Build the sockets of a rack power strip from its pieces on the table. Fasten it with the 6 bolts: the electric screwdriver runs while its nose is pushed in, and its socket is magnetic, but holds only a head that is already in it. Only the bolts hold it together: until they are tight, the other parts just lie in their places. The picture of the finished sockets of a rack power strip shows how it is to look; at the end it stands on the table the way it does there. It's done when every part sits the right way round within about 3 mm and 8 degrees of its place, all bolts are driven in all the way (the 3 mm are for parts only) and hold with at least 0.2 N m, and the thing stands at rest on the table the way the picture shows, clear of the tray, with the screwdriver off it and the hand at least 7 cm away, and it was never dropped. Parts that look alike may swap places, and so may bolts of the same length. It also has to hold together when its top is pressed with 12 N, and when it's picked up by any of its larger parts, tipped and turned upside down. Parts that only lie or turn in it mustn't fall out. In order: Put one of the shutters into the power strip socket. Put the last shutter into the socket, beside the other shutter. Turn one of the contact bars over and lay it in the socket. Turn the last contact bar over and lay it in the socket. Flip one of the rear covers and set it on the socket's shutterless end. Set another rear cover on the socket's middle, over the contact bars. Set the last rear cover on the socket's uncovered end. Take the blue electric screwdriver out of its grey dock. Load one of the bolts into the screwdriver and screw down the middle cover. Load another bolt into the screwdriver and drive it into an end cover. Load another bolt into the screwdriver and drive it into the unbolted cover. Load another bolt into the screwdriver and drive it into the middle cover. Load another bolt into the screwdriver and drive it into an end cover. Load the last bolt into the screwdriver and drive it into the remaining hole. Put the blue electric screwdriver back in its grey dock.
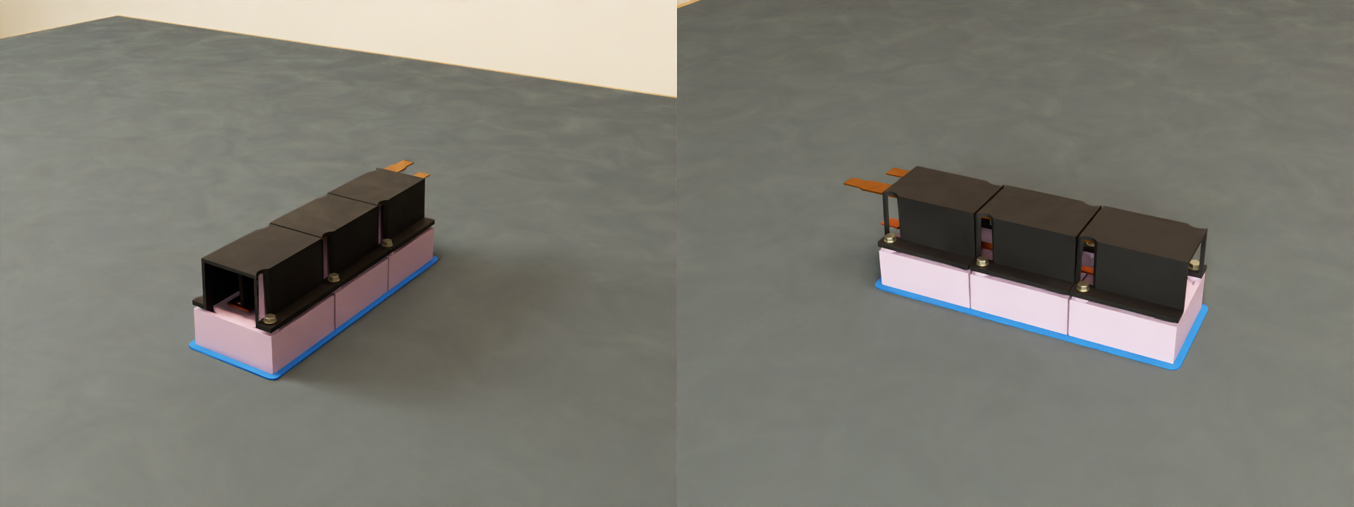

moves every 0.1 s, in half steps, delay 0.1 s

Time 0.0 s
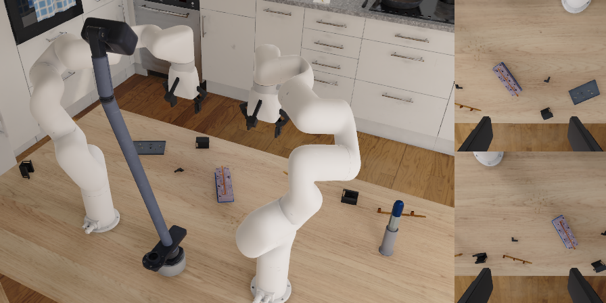C537 R530721575500600500411500545089e552673472 L464721610500600500411500545089e371670561

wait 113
R500502500500504500460 L500504502500498500460
R505508503500512500460 L499510504500494500460
R510518506500524500460 L494524511500488500460
R516530509500542500465 L492542520498478500461
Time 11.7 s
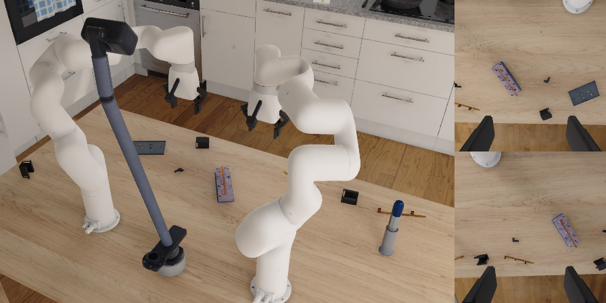C537 R531723576500600500415500553072e551672472 L464723611500600500409500541077e371670560

R521542512500560500500 L488558527498466500500
R528552514498576502500 L480576529498458500500
R532558515498584502500 L474584530500454498500
R534560517500586500500 L470588531500452498500
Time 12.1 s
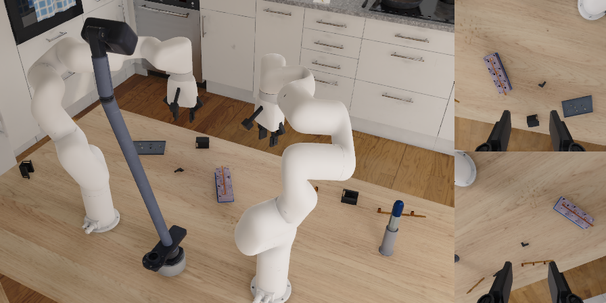C537 R536733579499600499452500588047e547671473 L460738617500600498401500514047e371670559

R533562517500586500500 L473588535498450500500
R529562518500586500500 L475590536498452500500
R526560517498584500500 L479588535498452500500
R526560517498584500500 L480588537500452500500
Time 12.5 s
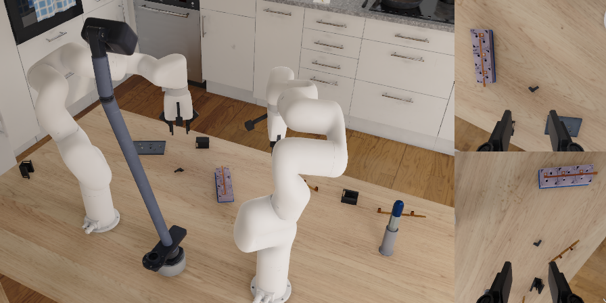C537 R542746582498600498513502599047e543670477 L455756624500600496402499479047e375670560

R533560517498588500500 L480592537500452500500
R529558518500586500500 L478588538500452500500
R529560518500586498500 L475588536498454500500
R531560518498584498500 L475586536498456500500
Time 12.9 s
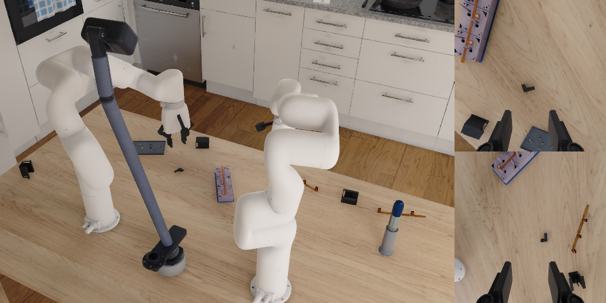C537 R549759586498600498570503571047e539669485 L450775632500600495416497447047e384669566

R530560516498584500500 L478584529500464500500
R532560514498586500500 L486580519502476500500
R528556514498586498500 L495568507502490500500
R530556516498586498500 L501546504502496500500
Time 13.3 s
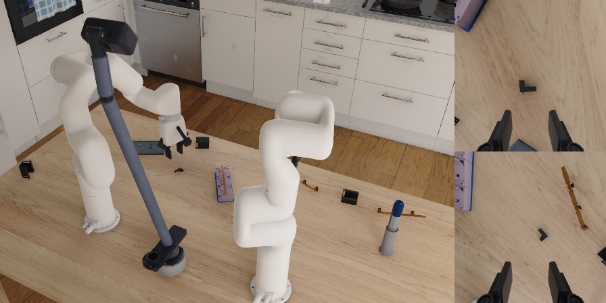C537 R555771589496600497598504517047e538669495 L447792637501600494427497432047e393669573

R528556516498582498500 L502526500
R532558515498578498500 L502512500
R526562515498562498500
R521566510500540498500
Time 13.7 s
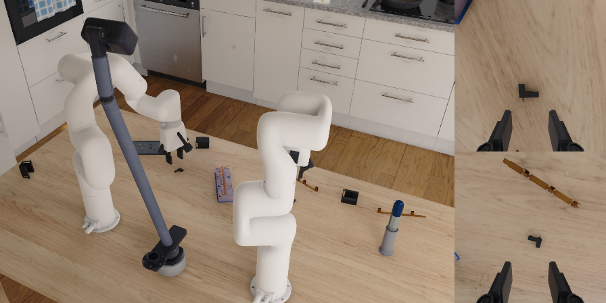C537 R561784592496600497593503462047e537671506 L447795637501600495427497431047e396670574

R507562505500518500500
R500550502
R498532500502500500500
hold
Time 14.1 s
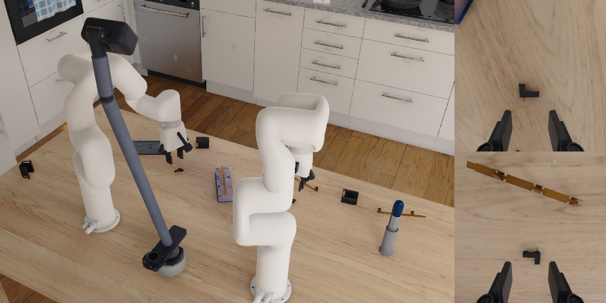C537 R562794593495600497589503455047e537673513 L447795637501600495427497431047e396670574

hold
R500500500
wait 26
L500504500
L502512498
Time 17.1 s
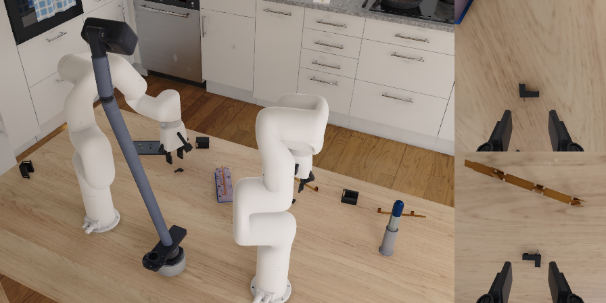C537 R562795593496600498589503455047e537673513 L447795637501600495427497431047e396670574

L503526495498498500500
L505540495500494500500
L503544497
L503536497500496500500
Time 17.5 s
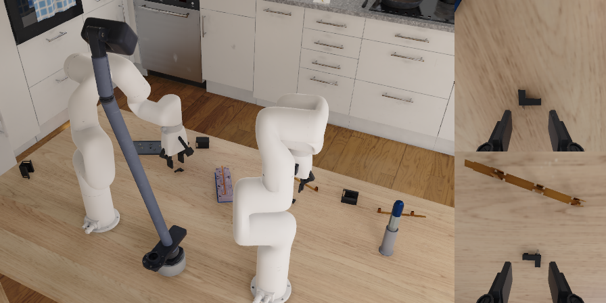C537 R562795593496600498589503455047e537673513 L448802636501600495429497429047e401671578

L502524498
L502514500
hold
L500502500
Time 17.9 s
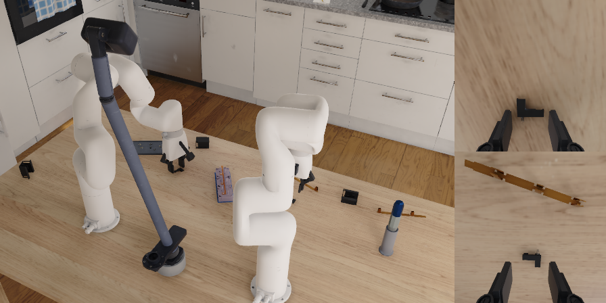C537 R562795593496600498589503455047e537673513 L448806636501600494430497429047e404672580

hold
L498500500500500500460
L500500500500500500460
L500500500500500500460
L500500500500500500460
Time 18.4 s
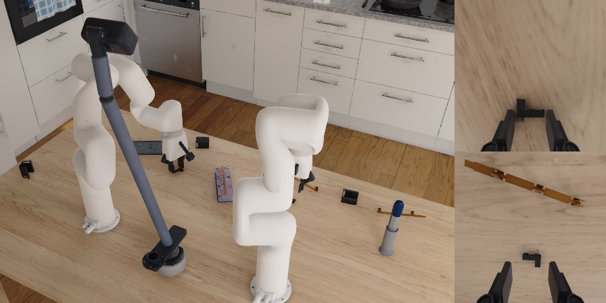C537 R562795593496600498589503455047e537673513 L448806636501600494430497429033e404672580

hold
hold
hold
hold
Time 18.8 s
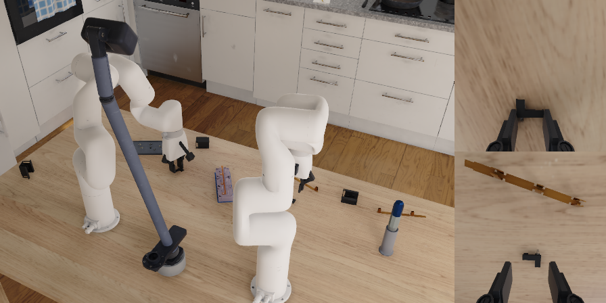C537 R562795593496600498589503455047e537673513 L448806636501600494430497429032e404672580

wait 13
L500494500
L500486500
L500472500
L502460500
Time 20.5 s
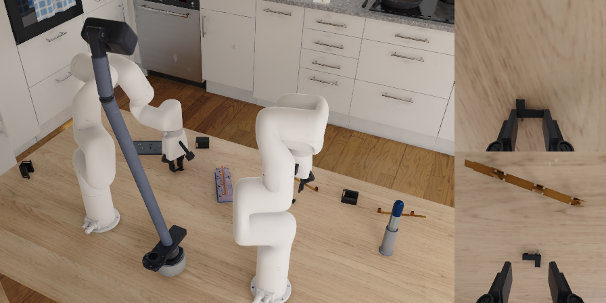C537 R562795593496600498589503455047e537673513 L448804636501600494430497429032e402671578

L509448502500502500500
L517442502500508500500
L534446499500516500500
L554456494502524500500
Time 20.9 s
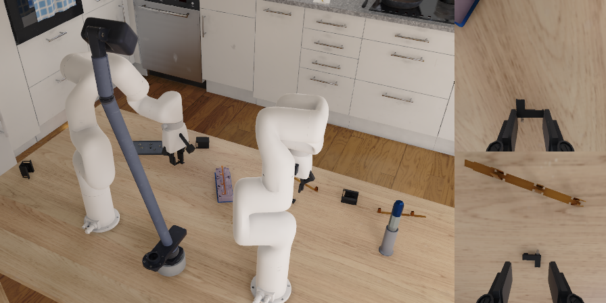C537 R562795593496600498589503455047e537673513 L450793636501600495427497431032e396670574

L574468490502532500500
L584476490502536500500
L589478487502540500500
L591476486504540499500
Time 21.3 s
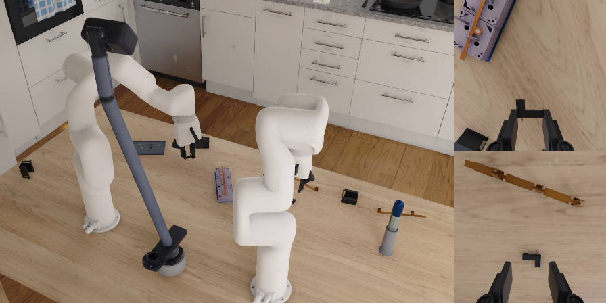C537 R562795593496600497589503455047e537673513 L466787634501600496413499450032e401671575

L594474488504540499500
L595476485504540499500
L587484487502536500500
L575496488502532500500
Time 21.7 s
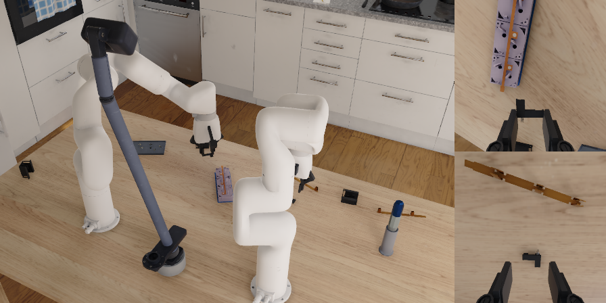C537 R562795593496600498589503455047e537673513 L485782631500600499403500477032e409673577

L547522492502520500500
L526544496502510500500
L508548498
L504536499e521510502
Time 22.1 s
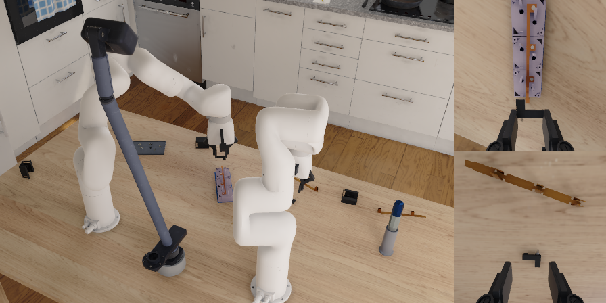C537 R562795593496600498589503455047e537673513 L494787630499600499400499490032e416676580

L502516502
hold
hold
hold
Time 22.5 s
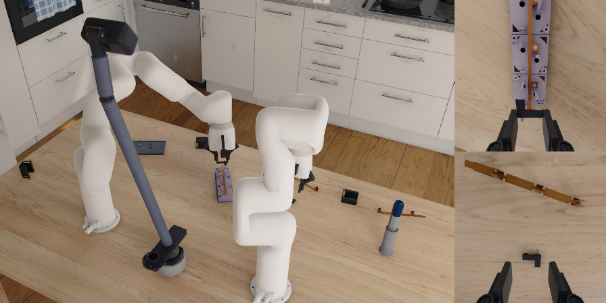C537 R562795593496600498589503455047e537673513 L495791630500600500400500490032e418677580

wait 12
L500502500
L500508498
L499516496500502500500
L501526496498502502500
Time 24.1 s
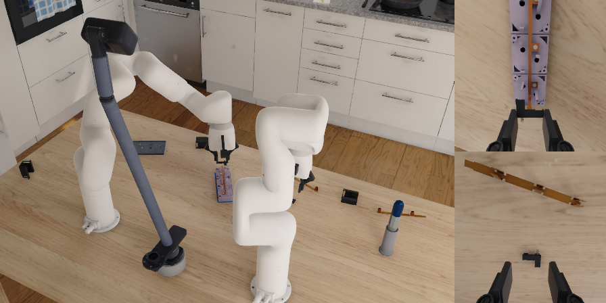C537 R562795593496600498589503455047e537673513 L495792629500600500400500490032e418677580

L503528497
L503524497
L502516498
L499512496
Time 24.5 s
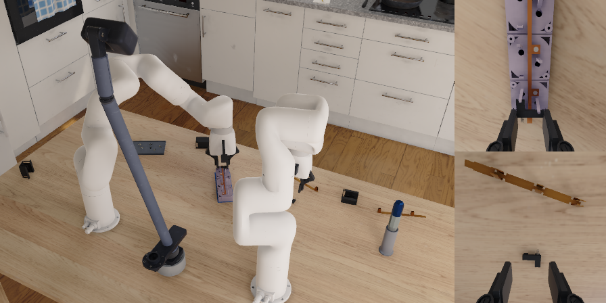C537 R562795593496600498589503455047e537673513 L495797629499600499400499491032e421679581

L500510498
L502508498
L502506498
hold
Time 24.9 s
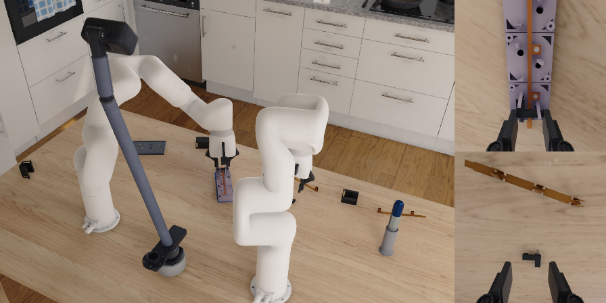C537 R562795593496600498589503455047e537673513 L495799629499600499400499491032e422679582

hold
L500500498
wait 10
L500502498
L500504498
L502506498
L502506500
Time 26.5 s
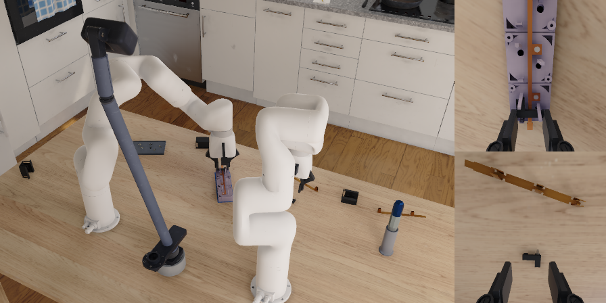C537 R562795593496600498589503455047e537673513 L495799629499600499400499491032e422680582

hold
hold
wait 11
L500500500500500500514
L500500500500500500512
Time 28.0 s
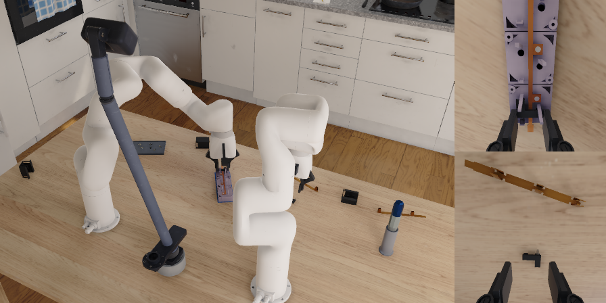C537 R562795593496600498589503455047e537673513 L495800629499600499400499491032e422680582

hold
hold
hold
hold
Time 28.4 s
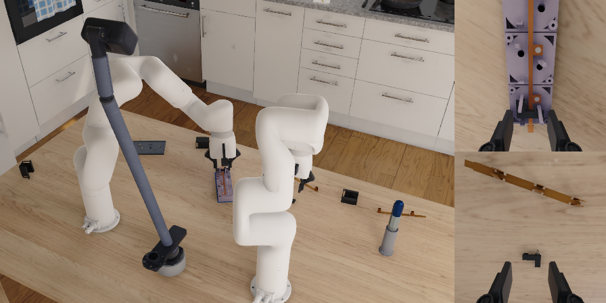C537 R562795593496600498589503455047e537673513 L495800629499600499400499491044e422680582

hold
hold
L500500500
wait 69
R500504500 L500496500
R500510498500502500500 L500490500
R500526498 L500474500
R500540498500504500500e490512531 L498458500
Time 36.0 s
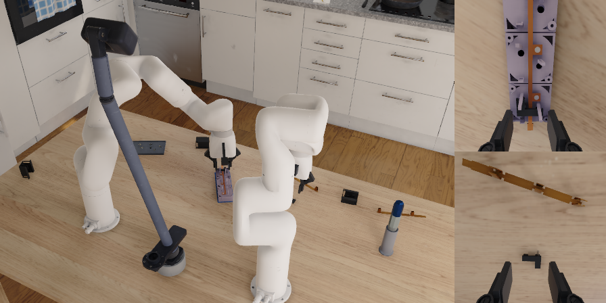C537 R562797593496600498589503454047e537673515 L495798629499600499400499491044e421679581

R498546498 L498446500
R498538500500502500500 L496446501
R500526498500502500500 L498456500
R500514498 L500470502
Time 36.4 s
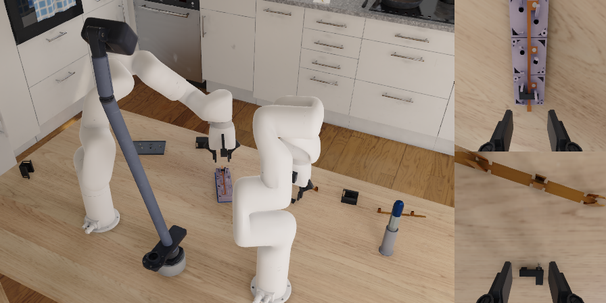C537 R562805593495600497588503453047e536676521 L495787629499600499400499491044e416676579

R502508498 L502484502
hold
hold
R500498500500500500460
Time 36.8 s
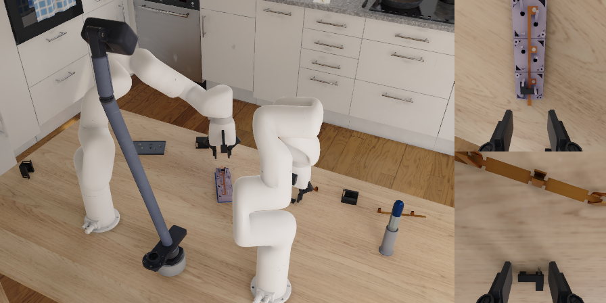C537 R562806592495600497588503452047e536676522 L495785629499600499400499491044e415676579

R500498500500500500460 L500500498
R500500500500500500460
hold
R500500500500500500462
hold
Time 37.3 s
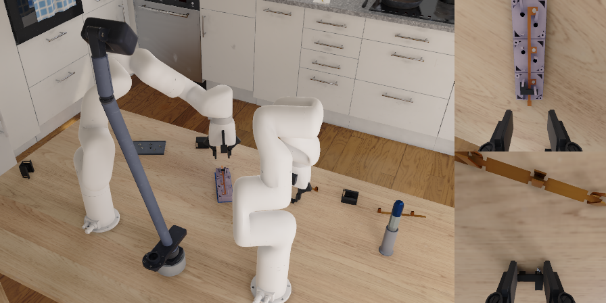C537 R562806592495600497588503452033e536676521 L495785629499600499400499491044e415676579

hold
hold
hold
hold
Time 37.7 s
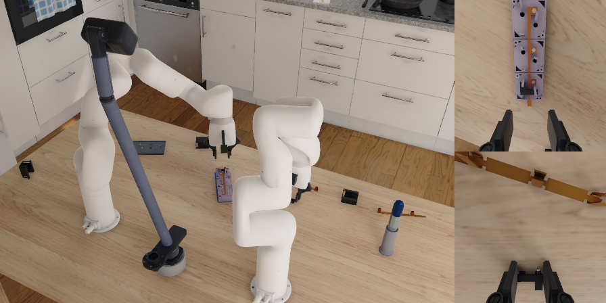C537 R562806592495600497588503452032e536676521 L495785629499600499400499491044e415676579

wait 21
L498498502
R500492500 L491494506
R500482500 L480488511
R500466502 L459482519
R500456500 L440476527
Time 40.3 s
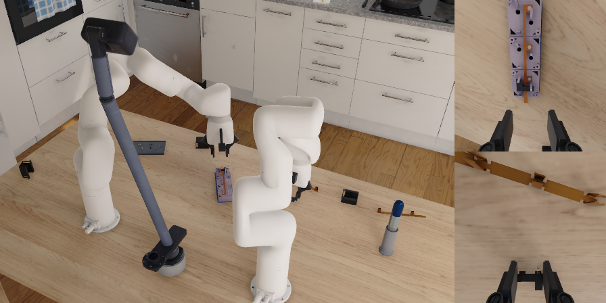C537 R562803592495600497588503452032e536675519 L491783631499600499400499491044e412674578

R493444506500498500500 L422468536
R483446506500494500500 L414462537
R462454514500490498500 L409458543
R443466519500486498500 L409460543
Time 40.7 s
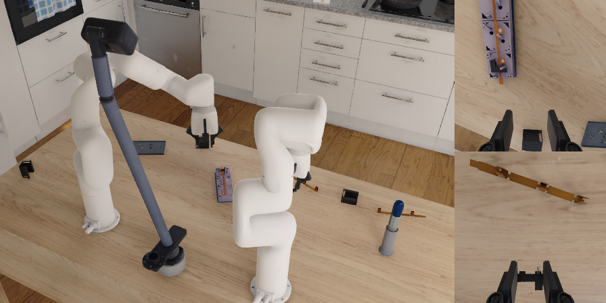C537 R558792594496600498590503455032e536672511 L473775639499600499400499491044e401671575

R420474528500480500500 L409458541
R413478531502478500500 L405458543
R411484532502476500500 L409458543
R409484532502476498500 L411460540
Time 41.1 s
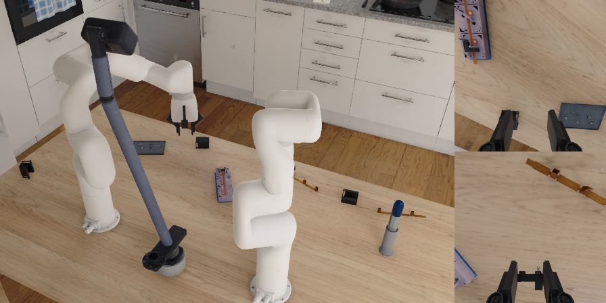C537 R541787600497600498595502470032e533672511 L454766648499600499400499491044e390669570

R412486530502476498500 L421466540
R406484531502476500500 L429480538
R404486531500476500500 L449512528
R407482533502478498500 L476540513
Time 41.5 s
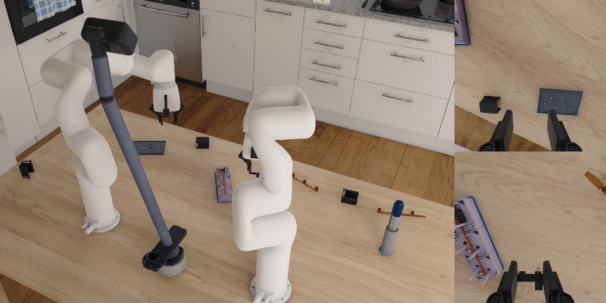C537 R521784606498600498599501487032e529673514 L439762655500600499400500491044e386669568

R411484532502478498500 L495550503
R408488530502476500500 L499536504
R421494530502478500500 L502520502
R436502524502482500500 L502508498
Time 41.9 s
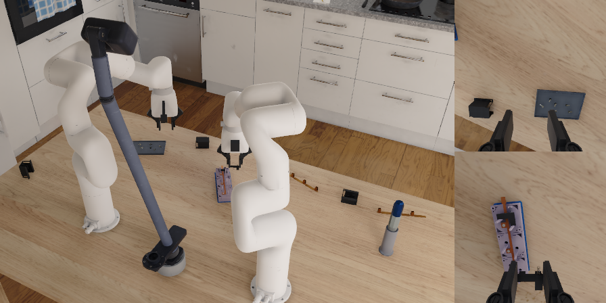C537 R503781613500600499600500503032e525675519 L438771656499600499400499491044e389669571

R456524516500488500500
R475544508
R494548501
R496532501
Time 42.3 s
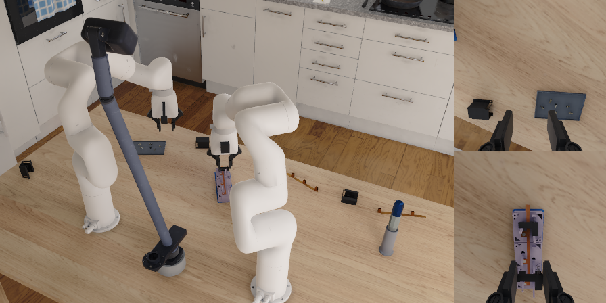C537 R497788615500600499600500509032e522679524 L439771655499600499400499491044e389669571

R500516500502500500500
hold
hold
hold
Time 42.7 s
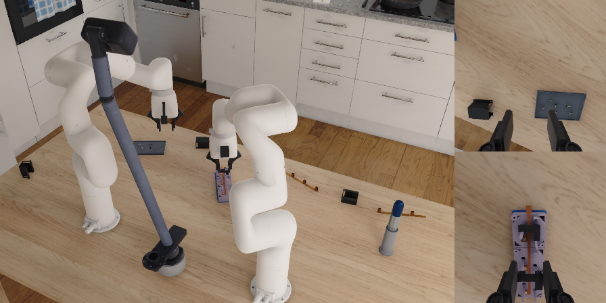C537 R497790615500600500600500509032e521679525 L439771655499600499400499491044e389669571

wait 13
R500506500
R498512500
R498524498500500498500
R498528498
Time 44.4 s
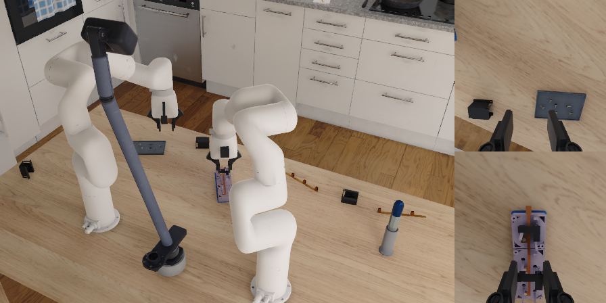C537 R497792615500600500600500509032e521680526 L439771655499600499400499491044e389669571

R499528496
R501522496
R499514496
R498510498
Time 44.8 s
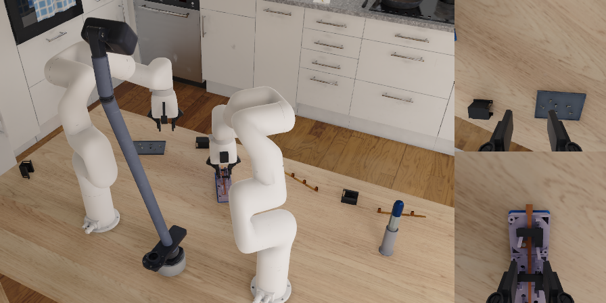C537 R497797614501600500600499509032e520681528 L439771655499600499400499491044e389669571

R500508498
hold
hold
R500502500
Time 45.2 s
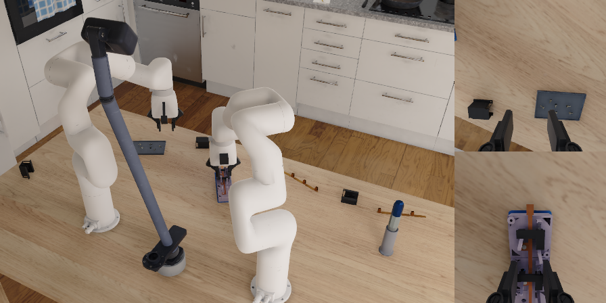C537 R496798614501600500600499509032e520681528 L439771655499600499400499491044e389669571

hold
hold
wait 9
R500502500
R500504502
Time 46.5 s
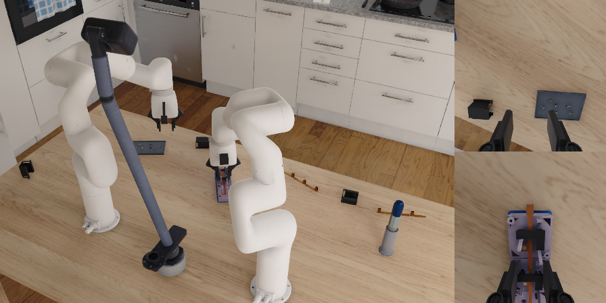C537 R496799614501600500600499509032e520681528 L439771655499600499400499491044e389669571

R500506502e490504502
R500506502
hold
hold
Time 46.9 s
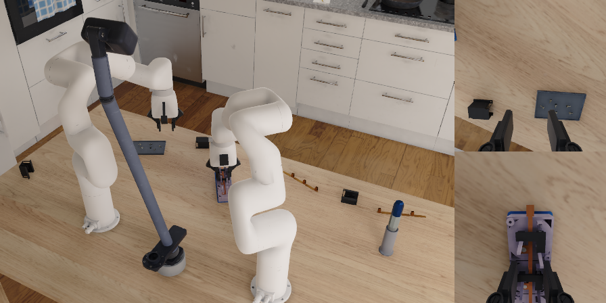C537 R496800614501600500600499509032e519682529 L439771655499600499400499491044e389669571

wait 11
R500502500500500500515
R500502500500500500512
hold
hold
hold
